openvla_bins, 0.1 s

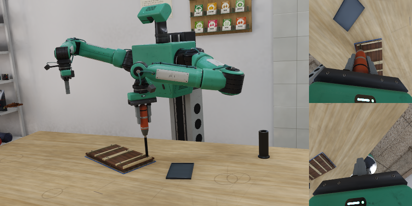R -474 -62 1811, 8 98 20, -35 -16 92, 0. L -44 72 1381, 8 98 19, -94 14 -31, 34. Base. Camera 528, -8 -98 -19

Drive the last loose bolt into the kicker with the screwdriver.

128 128 128 128 128 128 0 128 129 128 128 128 128 0 128 128 128
